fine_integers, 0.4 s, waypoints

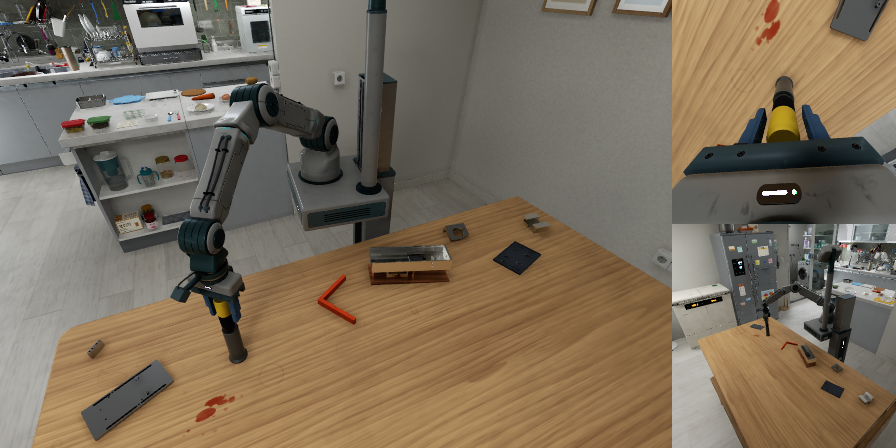R 413 543 168, 0 2 -100, 82 -57 -1, 51. Base. Camera 291 1129 811, -20 -78 -59, -97 26 -2
41341,54347,16843,-27690,-14483,-65,5124,0,0,0

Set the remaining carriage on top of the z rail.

41307,54192,17507,-27720,-14500,16,5229,-4,1,-1
